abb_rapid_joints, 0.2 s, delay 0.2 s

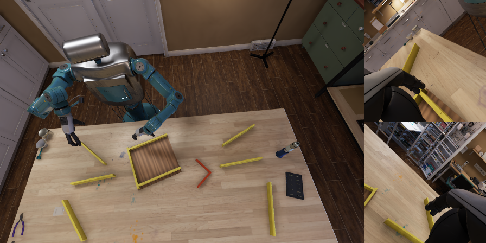R joints 107 14 -56 93 59 -114 63, 543 -56 383, 0 0 -100, 100 0 0, 96, tips 15 -12 123, 21 106 124, 4 106 125. L joints 53 43 -29 101 88 -93 -48, 480 211 126, 0 0 -100, -3 100 0, 96, tips 15 12 123, 21 -106 124, 4 -106 125. Torso joints 230. Base. Camera 921 496 1157, -46 -2 -89, 7 100 -6
T_ROB_R: MoveAbsJ [107.4,14.3,-56.2,92.9,58.6,-113.5,62.8], vmax, fine, tool0;
T_ROB_R: g_MoveTo 96.0;
T_ROB_R: Set_thumb [15.0,-11.9,123.1];
T_ROB_R: Set_index [21.2,105.6,124.3];
T_ROB_R: Set_middle [4.0,106.2,125.3];
T_ROB_L: MoveAbsJ [53.0,42.5,-29.0,101.3,88.4,-92.8,-48.1], vmax, fine, tool0;
T_ROB_L: g_MoveTo 96.0;
T_ROB_L: Set_thumb [15.1,12.0,123.1];
T_ROB_L: Set_index [21.2,-105.7,124.2];
T_ROB_L: Set_middle [4.1,-106.2,125.3];
Set_torso [230.4];
Set_base [0.0,0.0,0.0];

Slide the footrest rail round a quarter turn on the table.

T_ROB_L: MoveAbsJ [52.1,39.4,-32.2,95.5,87.0,-92.5,-58.3], vmax, fine, tool0;
